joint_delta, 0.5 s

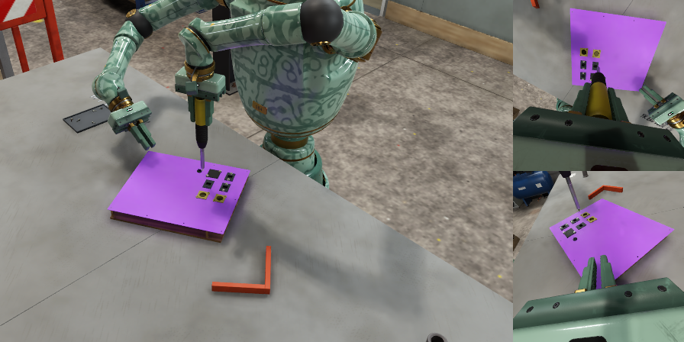R joints 53 49 -66 93 -75 58 -96, 472 -121 88, 1 86 -50, 100 1 3, 9. L joints 130 20 -118 108 137 -79 122, 434 68 251, 0 0 -100, 40 -91 0, 30. Torso joints 298. Base. Camera 1139 922 972, -57 -53 -63, -71 71 4

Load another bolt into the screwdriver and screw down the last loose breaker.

R565636448556377583519501 L478494482550437551540490 B500500500
